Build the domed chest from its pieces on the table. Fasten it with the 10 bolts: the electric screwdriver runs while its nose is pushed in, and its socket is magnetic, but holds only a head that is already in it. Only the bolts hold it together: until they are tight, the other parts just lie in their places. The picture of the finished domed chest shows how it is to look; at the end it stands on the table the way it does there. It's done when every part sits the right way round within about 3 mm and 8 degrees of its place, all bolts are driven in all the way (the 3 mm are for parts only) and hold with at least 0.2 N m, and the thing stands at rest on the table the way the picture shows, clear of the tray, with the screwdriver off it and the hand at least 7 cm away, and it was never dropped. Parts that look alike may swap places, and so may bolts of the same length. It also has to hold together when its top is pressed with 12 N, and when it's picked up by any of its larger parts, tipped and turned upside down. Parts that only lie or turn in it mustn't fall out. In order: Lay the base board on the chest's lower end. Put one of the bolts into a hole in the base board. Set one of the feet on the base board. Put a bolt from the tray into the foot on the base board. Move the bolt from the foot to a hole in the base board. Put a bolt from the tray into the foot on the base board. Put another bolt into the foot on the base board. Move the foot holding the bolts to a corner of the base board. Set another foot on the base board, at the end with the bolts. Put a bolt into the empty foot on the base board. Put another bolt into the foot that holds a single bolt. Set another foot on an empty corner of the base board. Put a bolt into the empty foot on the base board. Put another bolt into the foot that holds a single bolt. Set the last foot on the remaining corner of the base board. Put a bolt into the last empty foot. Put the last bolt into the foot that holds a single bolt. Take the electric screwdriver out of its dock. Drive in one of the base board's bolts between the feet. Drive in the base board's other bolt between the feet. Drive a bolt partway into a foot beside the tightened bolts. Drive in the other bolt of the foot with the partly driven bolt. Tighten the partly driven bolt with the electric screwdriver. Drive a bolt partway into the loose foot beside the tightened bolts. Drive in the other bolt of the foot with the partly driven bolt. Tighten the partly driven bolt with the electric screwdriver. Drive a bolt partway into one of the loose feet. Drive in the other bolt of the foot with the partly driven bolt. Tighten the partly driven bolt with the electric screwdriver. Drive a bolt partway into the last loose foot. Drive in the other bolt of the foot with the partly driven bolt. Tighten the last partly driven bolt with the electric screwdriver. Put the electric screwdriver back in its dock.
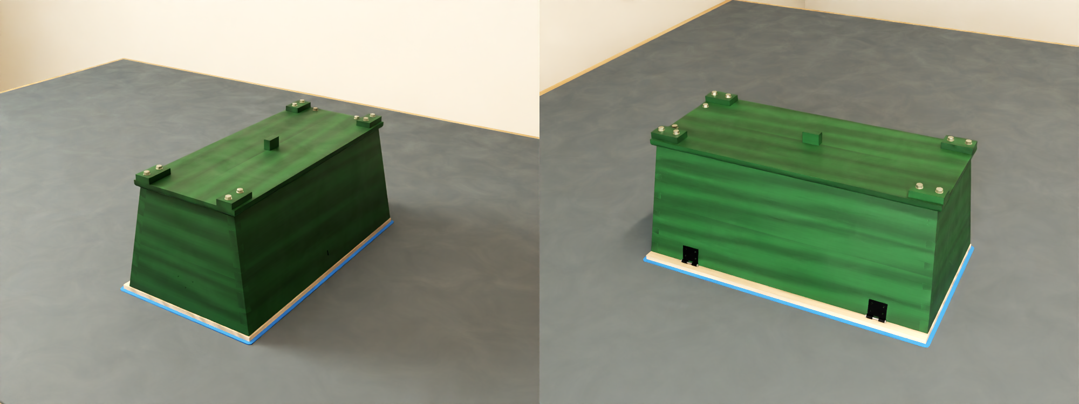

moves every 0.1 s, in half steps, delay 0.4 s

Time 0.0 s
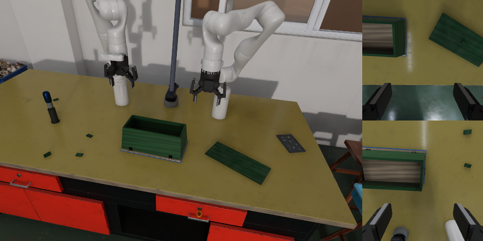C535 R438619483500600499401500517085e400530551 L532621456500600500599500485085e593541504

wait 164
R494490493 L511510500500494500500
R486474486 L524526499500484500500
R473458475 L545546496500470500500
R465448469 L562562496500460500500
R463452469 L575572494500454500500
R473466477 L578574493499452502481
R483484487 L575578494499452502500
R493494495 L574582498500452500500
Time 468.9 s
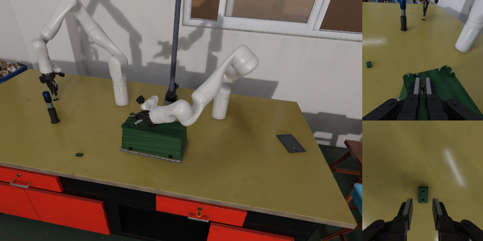C535 R296689584501600500577500436030e342554617 L447651471428543555556489582006e564575466

L497514503
hold
L500504500
hold
hold
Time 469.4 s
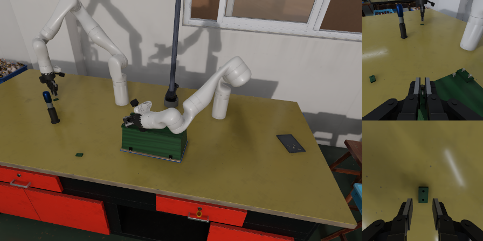C535 R296689584501600500577500436030e342554617 L440655472427539556561498579006e559585461

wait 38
L503504499
L503508499
L503510499
L502508501
L500506500
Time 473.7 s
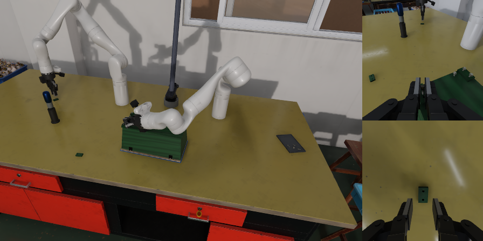C535 R296689584501600500577500436030e342554617 L440656472427539556561498580006e559586461

L500506500
L500506500
hold
L499504502
hold
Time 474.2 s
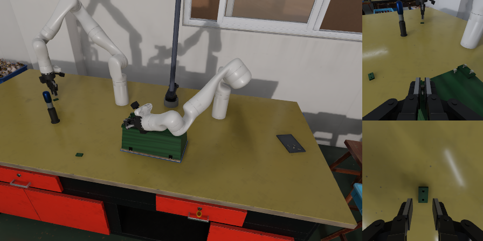C535 R296689584501600500577500436030e342554617 L441658472427539556561498580006e559587460

L497502503
hold
L499504504501500509500
L504506501504500517500
L507506498510500519500
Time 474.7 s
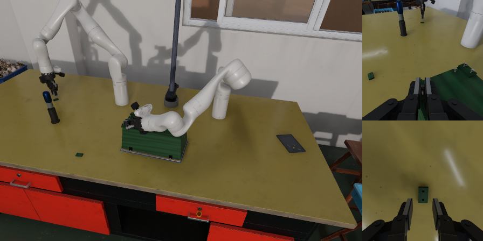C535 R296689584501600500577500436030e342554617 L440659472427539556560498580006e559588460

L505508498511500517500
L501502496510500514500
L501502496508500512500
L501504496
L500502500505500504500
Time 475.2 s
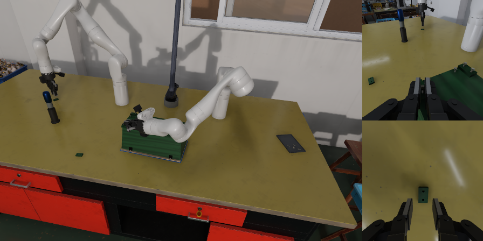C535 R296689584501600500577500436030e342554617 L441660472424530558561501580006e562594457

hold
L500502500
hold
hold
hold
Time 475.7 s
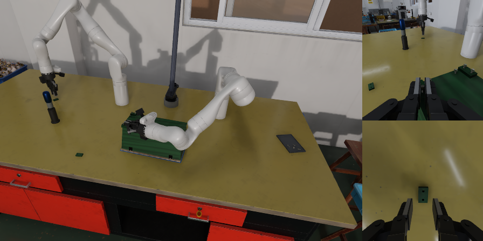C535 R296689584501600500577500436030e342554617 L441660472422521559561501580006e565603454

hold
hold
hold
hold
hold
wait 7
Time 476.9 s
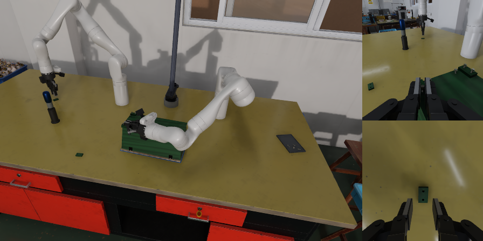C535 R296689584501600500577500436030e342554617 L441660472422520559561501580006e565604454

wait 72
L500500500500500500514
L500500500500500500505
hold
hold
hold
R500510500
R499524497499502502500
R500534496500504500500
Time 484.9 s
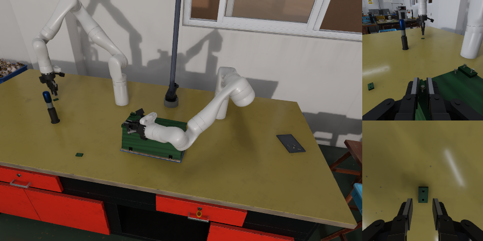C535 R296689584501600500577500436030e342554617 L441660472422520559561501580011e565604454

R499532497
R499526497500502500500
R500518500
R501512498
R501508498
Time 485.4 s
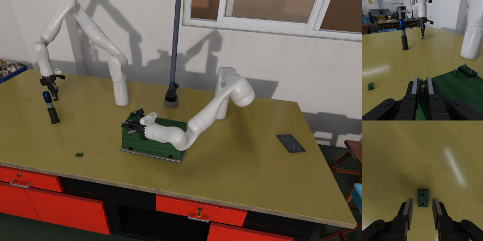C535 R295694583501600500576500435030e339556616 L441660472422520559561501580011e565604454

hold
R500502500
hold
R499500502500500500470
hold
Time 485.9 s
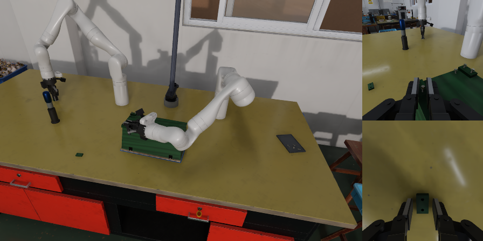C535 R295698583501600500575500434030e337558615 L441660472422520559561501580011e565604454

hold
hold
hold
hold
hold
hold
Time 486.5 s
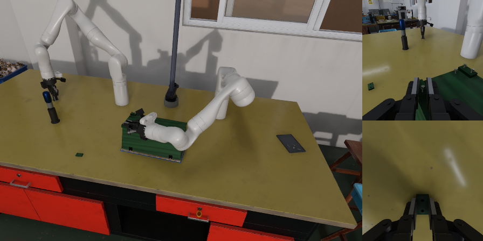C535 R295698583501600500575500434017e336559615 L441660472422520559561501580011e565604454

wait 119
R503488499 L503488497
R506468496500502500500 L508472495501500498533
R521452484500506496500 L517452494512492492500
R549450467499514485500 L526442499529484481500e531434520
R572454452498520478500 L532444501543476471500
R582454443497524473500e513482483 L533450504553472469500
R587456441500526472500 L534462507560470467500
R587456439500526472500 L533468504561470470500
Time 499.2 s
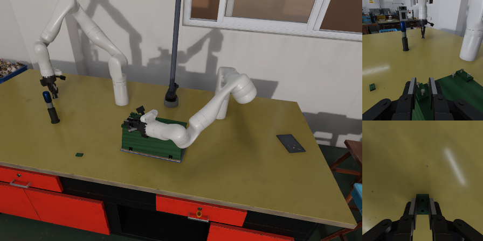C535 R297692582501600500574499433017e340555615 L443655471421520558559497581030e567599455

R590458438501526470500e505488476 L530472505562470472500
R590460438503526469500 L531474508563470475500
R591458436503526469500 L533474508565472476500
R592456439505524470500e503492475 L533474508566474478500
R592456439505524470500 L534476507567476483500
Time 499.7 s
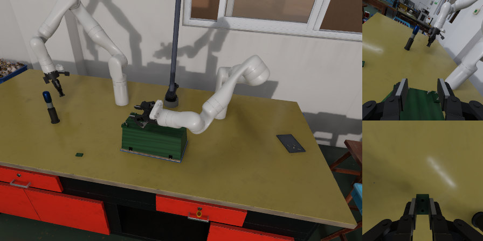C535 R318680568522598497557485419017e345549609 L451643471414518547531445578044e577582462

R593456437508524469500 L534476507568476485500
R591456436508524469500 L532476506570478486500
R592456439510522469500e497498475 L530476505571480489500
R593458441510522469500 L530476505572480491500
R591458441510522469500 L531476508571482493500
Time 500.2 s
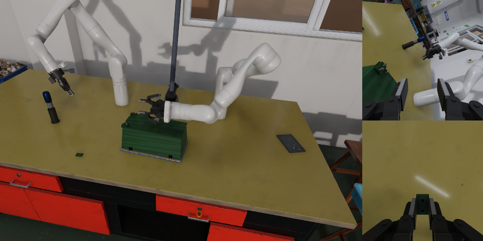C535 R342669552545589493532477408017e346546602 L460637473407512533500407536044e587573469

R589462440512522468500 L520478510563486496500
R591464436514520469500 L501482509550490498500
R591468434515518467500e475516465 L481486510532494500500
R591470434515518467500 L470496510
R591470434515518467500 L474500507
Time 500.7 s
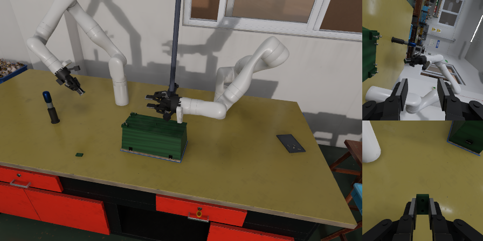C535 R366657536564576489507480402017e347544594 L468632474402504521490405471044e595568474

R593466435517516468500 L486500503
R591466434518516469500e475524454
R591468434518516469500
R593468437519514467500
R593466437519512467500
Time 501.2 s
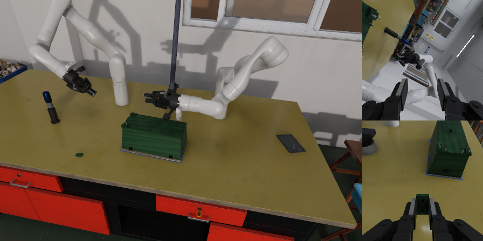C535 R390649520581557487487495401017e342547583 L464630477401500516491416447044e594568474

R591468436519512467500
R592470439521510467500e473546432
R592472439521508467500
R594470438521508467500 L500500500502500501500
R592472439520506469500
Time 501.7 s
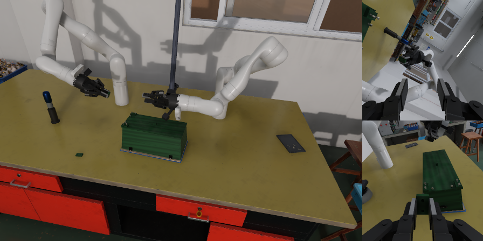C535 R414640503592535485478518404017e336554568 L464630477401501516491415448044e593568474

R587476441520506469500e487566416
R574482451516504476500
R562488468510504485500
R550494481505502493500
R541500488503502497500
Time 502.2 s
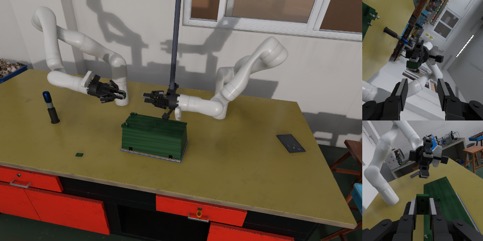C535 R438631487598511484481542411017e332566547 L464630477401500516491416447044e593568473

R526502493e502514484
R513502499
hold
hold
hold
